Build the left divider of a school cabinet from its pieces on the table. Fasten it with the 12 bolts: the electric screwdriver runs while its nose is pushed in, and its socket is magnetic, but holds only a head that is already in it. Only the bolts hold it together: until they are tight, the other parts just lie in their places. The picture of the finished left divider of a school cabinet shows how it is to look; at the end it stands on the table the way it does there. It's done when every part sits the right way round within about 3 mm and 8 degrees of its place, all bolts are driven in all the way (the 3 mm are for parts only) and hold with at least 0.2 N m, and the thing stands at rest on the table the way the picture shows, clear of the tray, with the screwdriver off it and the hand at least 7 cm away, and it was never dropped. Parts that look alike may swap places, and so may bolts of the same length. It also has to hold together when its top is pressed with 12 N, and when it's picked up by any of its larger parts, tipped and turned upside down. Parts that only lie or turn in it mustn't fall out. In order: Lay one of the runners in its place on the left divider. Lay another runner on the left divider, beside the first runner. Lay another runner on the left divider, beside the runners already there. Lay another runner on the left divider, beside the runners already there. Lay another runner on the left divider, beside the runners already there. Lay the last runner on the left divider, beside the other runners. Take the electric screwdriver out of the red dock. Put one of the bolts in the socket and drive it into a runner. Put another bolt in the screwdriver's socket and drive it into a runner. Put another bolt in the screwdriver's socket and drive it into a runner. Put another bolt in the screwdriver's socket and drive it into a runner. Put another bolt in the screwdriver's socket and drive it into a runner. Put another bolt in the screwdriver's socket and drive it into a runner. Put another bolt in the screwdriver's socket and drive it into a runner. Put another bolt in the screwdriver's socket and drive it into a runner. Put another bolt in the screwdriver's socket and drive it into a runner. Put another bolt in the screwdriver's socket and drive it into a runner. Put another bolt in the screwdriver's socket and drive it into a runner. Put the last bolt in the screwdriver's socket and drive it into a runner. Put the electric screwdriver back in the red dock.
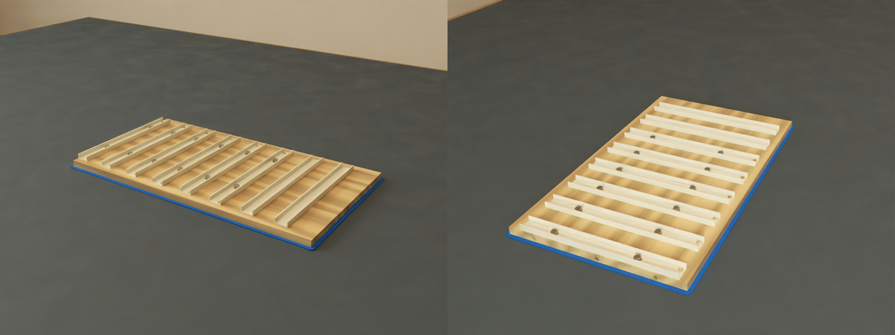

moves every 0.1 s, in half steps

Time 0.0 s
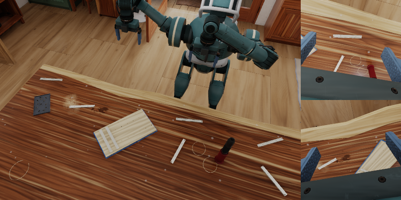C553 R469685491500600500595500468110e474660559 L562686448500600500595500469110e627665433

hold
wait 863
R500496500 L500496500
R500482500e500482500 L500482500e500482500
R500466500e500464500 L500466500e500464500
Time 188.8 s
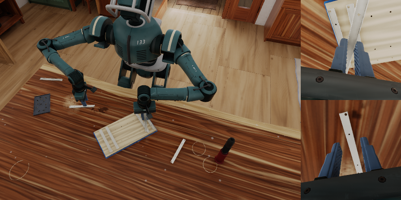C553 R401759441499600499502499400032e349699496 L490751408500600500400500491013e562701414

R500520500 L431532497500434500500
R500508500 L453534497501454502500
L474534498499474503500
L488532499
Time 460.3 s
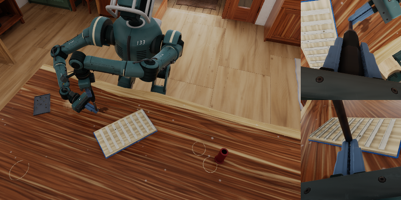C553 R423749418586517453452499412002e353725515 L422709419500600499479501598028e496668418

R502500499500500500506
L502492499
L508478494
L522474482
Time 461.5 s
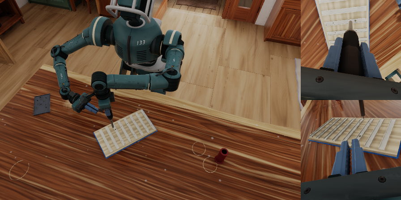C553 R423749418586517453452499412005e353725514 L446715395500600500479500598028e521674408

L559530440
L550530448
L528528468
L509520486
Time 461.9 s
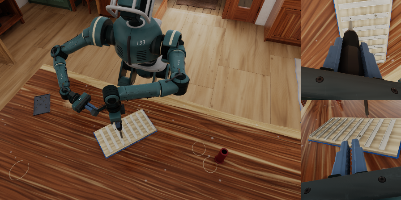C553 R423749418586517453452499412005e353725514 L459723383500600500479500598028e529679407

L501510497
hold
hold
hold
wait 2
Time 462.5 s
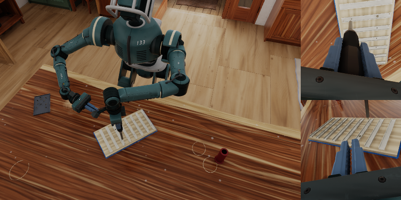C553 R423749418586517453452499412005e353725514 L459724382500600499479500598028e529679407

hold
hold
hold
hold
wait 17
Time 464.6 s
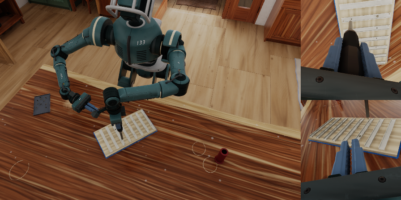C553 R423749418586517453452499412005e353725514 L459724382500600499479500598028e529679407

hold
hold
hold
hold
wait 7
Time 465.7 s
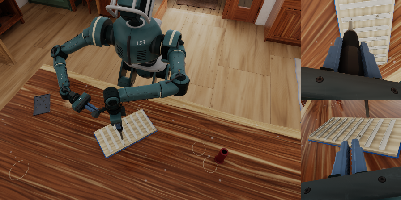C553 R423749418586517453452499412005e353725514 L459724382500600499479500598028e529679407

hold
hold
hold
hold
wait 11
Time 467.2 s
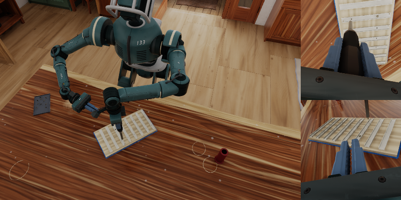C553 R423749418586517453452499412005e353725514 L459724382500600499479500598028e529679407

L498500501
L496504500
L494508501
L494510501
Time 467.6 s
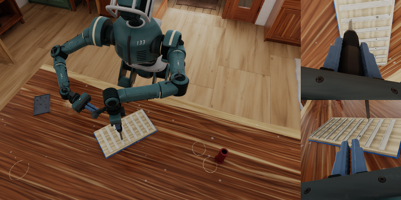C553 R423749418586517453452499412005e353725514 L458725382500600499479500598028e529680407

L496510500
L499508498
L500508500
L501506502
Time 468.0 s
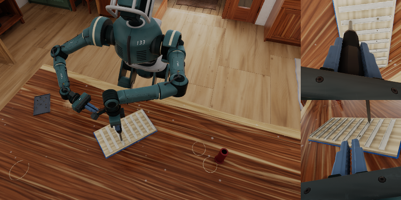C553 R423749418586517453452499412005e353725514 L457728382500600499479501598028e528681407

L499504503
hold
hold
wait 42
L499504503
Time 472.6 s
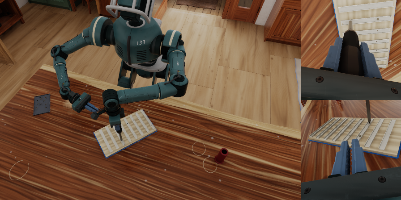C553 R423748418586517453452499412005e353725514 L457728382500600499479501598028e528681407

L498504505
L499504507
L498500505
L498496505
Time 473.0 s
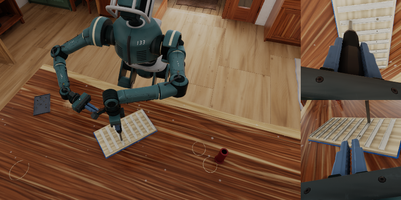C553 R423749418586517453452499412005e353725514 L457728383500600498479502598028e528681407

hold
hold
L501498502
L502498499
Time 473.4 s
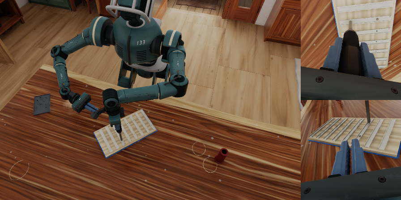C553 R423749418586517453452499412005e353725514 L457728383500600498479502598028e528681407

L501498497
hold
hold
hold
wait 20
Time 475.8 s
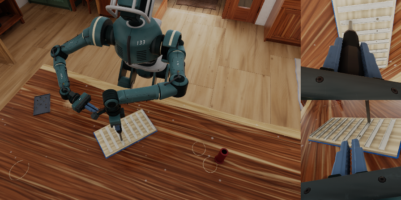C553 R423749418586517453452499412005e353725514 L457728383500600499479501598028e528681407

hold
L499498503503500501500
hold
hold
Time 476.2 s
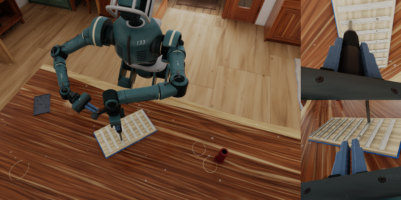C553 R423749418586517453452499412005e353725514 L457728383500600499479501598028e528681407

hold
hold
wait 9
L501502502
L502508504
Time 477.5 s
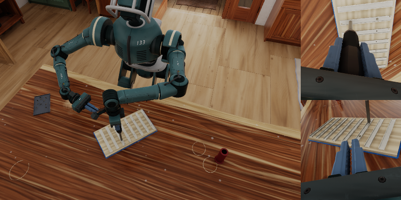C553 R423749418586517453452499412005e353725514 L457728383500600499479501598028e528681407

L502510504
L501512502
L501512502
R498500501500500500504
